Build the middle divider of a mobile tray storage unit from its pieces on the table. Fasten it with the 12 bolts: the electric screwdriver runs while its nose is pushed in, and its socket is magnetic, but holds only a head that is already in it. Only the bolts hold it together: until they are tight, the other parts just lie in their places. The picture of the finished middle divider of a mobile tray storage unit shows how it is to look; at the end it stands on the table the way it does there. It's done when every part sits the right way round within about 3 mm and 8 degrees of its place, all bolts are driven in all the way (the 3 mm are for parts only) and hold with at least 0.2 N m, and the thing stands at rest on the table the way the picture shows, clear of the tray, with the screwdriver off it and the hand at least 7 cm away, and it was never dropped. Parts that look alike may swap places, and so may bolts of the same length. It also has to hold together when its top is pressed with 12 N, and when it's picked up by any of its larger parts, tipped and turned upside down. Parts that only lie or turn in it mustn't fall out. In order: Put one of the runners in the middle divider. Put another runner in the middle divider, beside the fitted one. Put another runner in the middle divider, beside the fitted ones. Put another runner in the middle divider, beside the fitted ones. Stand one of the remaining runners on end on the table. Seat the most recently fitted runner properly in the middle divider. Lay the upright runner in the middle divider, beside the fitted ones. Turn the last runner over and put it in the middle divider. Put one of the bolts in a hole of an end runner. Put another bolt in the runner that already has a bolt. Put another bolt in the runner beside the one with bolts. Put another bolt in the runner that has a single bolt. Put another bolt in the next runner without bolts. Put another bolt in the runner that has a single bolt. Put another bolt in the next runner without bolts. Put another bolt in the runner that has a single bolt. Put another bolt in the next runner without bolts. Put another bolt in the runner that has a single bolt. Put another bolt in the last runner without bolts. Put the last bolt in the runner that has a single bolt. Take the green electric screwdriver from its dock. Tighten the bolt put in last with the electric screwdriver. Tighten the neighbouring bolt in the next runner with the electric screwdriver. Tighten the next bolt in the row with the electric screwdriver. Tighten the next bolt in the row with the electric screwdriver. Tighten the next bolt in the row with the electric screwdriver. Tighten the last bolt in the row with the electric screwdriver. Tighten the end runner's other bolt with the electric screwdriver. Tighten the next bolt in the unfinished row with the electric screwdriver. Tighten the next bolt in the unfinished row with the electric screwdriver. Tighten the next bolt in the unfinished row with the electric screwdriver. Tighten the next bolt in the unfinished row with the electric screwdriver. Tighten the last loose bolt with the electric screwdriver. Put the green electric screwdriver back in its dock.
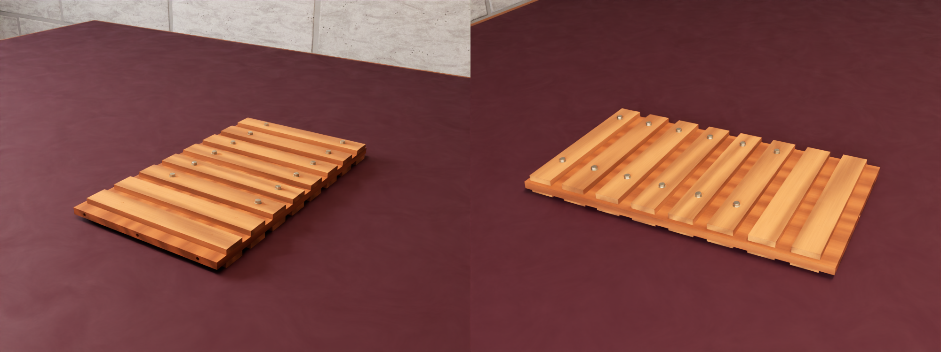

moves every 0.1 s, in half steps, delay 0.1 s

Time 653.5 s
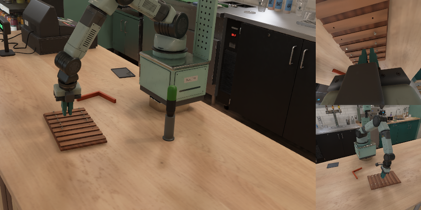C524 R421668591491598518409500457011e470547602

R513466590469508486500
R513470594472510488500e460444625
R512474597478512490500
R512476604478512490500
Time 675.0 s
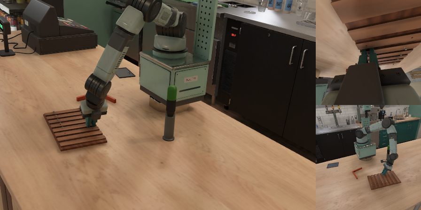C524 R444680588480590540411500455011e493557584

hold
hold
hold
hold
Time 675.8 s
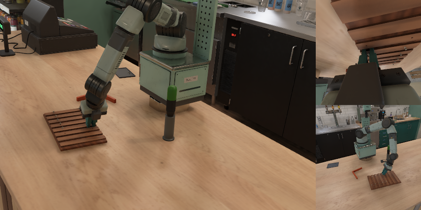C524 R444680588480590540411500455011e493557584

hold
hold
hold
hold
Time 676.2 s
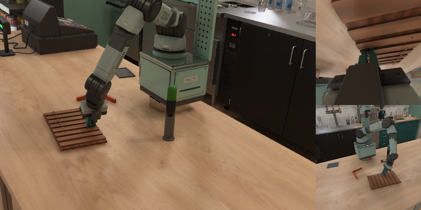C524 R444680588480590540411500455011e493557584

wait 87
R500498500
R500492500
R499484505
R499476514500504500500
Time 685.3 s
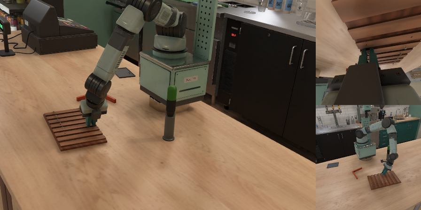C524 R444679588480590540411500455011e493557584

R498474532497508499500
R495478556496514498500
R491484577495520499500
R490492594494526497500
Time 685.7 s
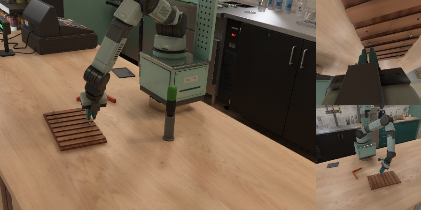C524 R443674596484590539408500462011e491551588

R490496606494530497500
R492498609492530498500
R493498615492532498500
R495500611492530498500
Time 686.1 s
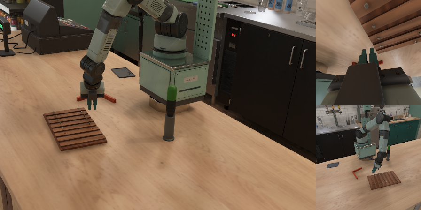C524 R441673618493593537402500481011e480545597

R497500610493530500500
R498500608493530500500
R498500608493532500500
R501502606491532501500
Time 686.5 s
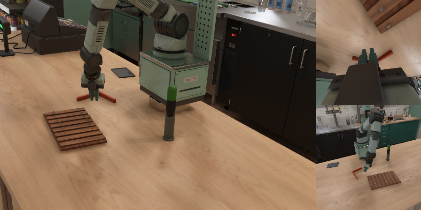C524 R440673641501595532400500503011e466541610

R506502605492530502500
R506502610492530502500
R507502612492532502503
R511502607492530502500
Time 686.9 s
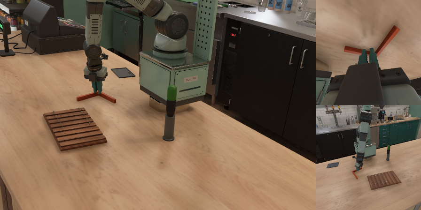C524 R441674663506597525403500525011e454538630

R516500607492530502500
R517498608492532502496
R517496613493532504500
R520496611493530504500
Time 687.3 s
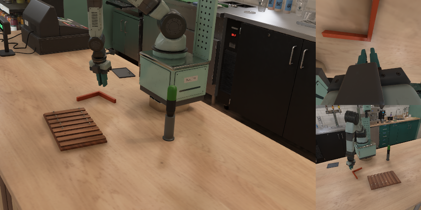C524 R444674685510598518411500546014e447536656

R525498610493530504506
R527498607494530506500
R531500605494532506500
R533502604494532506500
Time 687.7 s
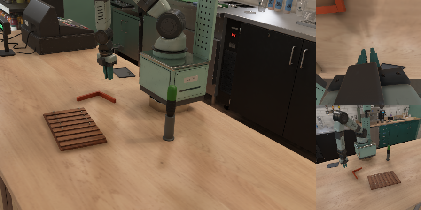C524 R449673708509599511423500564014e450535684

R533502601494530506500
R535500600494530506500
R537498603495530507500
R540498604495530507500e569506587
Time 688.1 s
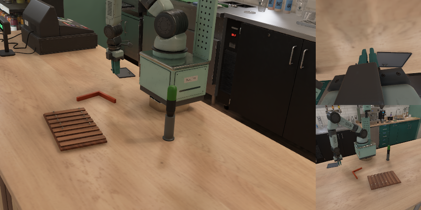C524 R456673729507600505440500580010e461535708

R540500601497530506500
R540504601497530506500
R535508593497526506500
R526510573499520505500
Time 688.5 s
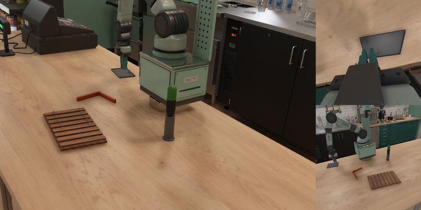C524 R465674750502600501458500591010e475537725

R520510553499516503500
R509508532499510503500
R504506514
hold
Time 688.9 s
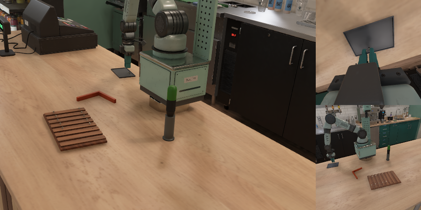C524 R468675760500600500467500594010e482541732

hold
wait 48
R500502500
R501506502
R503510501
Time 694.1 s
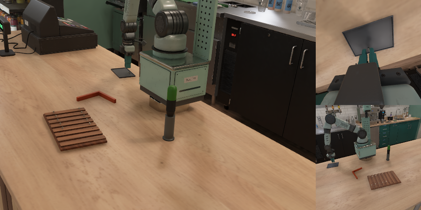C524 R468676760500600500467500594010e483541733

R505516501500498500500
R507524500
R507526500500498500500
R507526500500498500500
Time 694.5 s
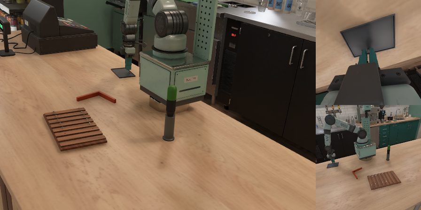C524 R469679760500600500466500594010e483544735

R503520501
R501514502
R500510500
R502510499
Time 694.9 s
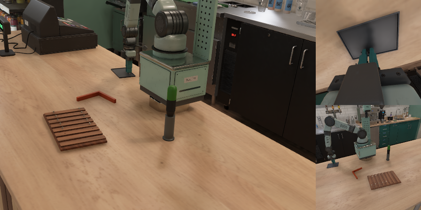C524 R470683760500600500465500594010e482547737

R503510498
R503512498500500500490
hold
R502510499
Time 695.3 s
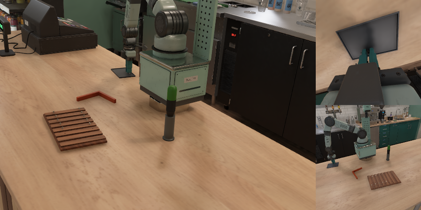C524 R470683761500600500465500594008e483547737

R502514496
hold
R500500500
hold
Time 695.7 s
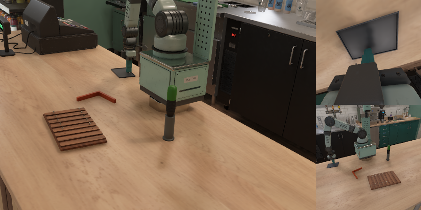C524 R470683761499600500465499594000e483547737

hold
hold
hold
hold
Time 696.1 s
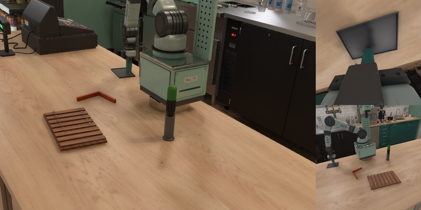C524 R470682761500600500465500594000e483547737

hold
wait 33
R500498500
R500494500500500500514
R497486499500500500510
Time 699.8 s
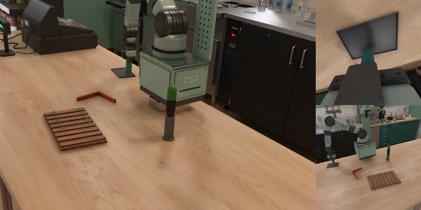C524 R470682761500600500465500594000e483547736

R495480499
R494476497
R495476496
R496480498
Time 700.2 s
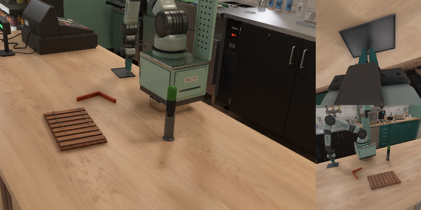C524 R469679760500600500465500594010e483544735

R497486499
hold
hold
hold
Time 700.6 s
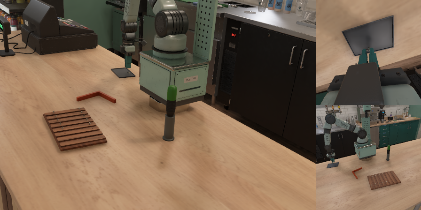C524 R468676760500600500465500594010e483541733

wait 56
R499498498
R499492498
R498484501
R498474504501500497500
R495466507501500495500
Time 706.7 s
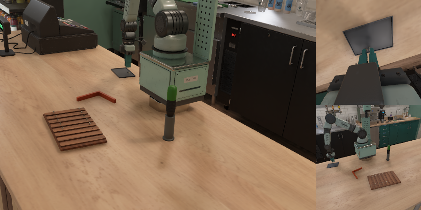C524 R468674760500600500465500594010e483540732

R489456518505500488500
R486452527508502482500
R482450533510502473500
R483454538511502468500
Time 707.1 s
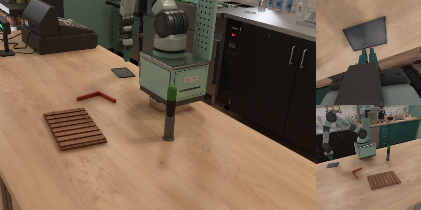C524 R466666763508600503465500594010e478536725

R480462537512504465500
R480472533513504462500
R482484524513502462500
R482490517513502462500
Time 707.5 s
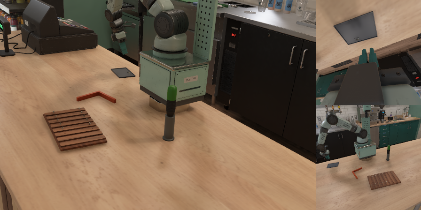C524 R463658771530595510468500595010e464539716

R488494507514504464500
R489496497512504465500
R492500486511502463500
R494506478511502463500
